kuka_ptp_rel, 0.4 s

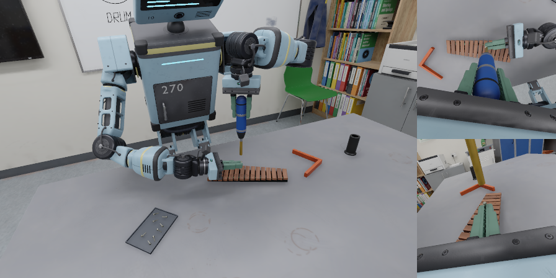R joints 53 21 -65 89 -63 23 -82, 444 106 89, 17 98 -13, 98 -18 -1, 2. L joints 113 30 -78 106 95 -102 42, 451 111 298, -1 0 -100, -57 -82 0, 34. Torso joints 450. Base. Camera 1058 -186 585, -84 25 -49, 32 95 -7

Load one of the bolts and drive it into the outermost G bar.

R: GRIP(0.3)
L: PTP_REL {A1 -0.67, A2 0.37, A3 -0.29, A4 0.52, A5 -0.64, A6 0.47, A7 0.00}
L: GRIP(19.8)
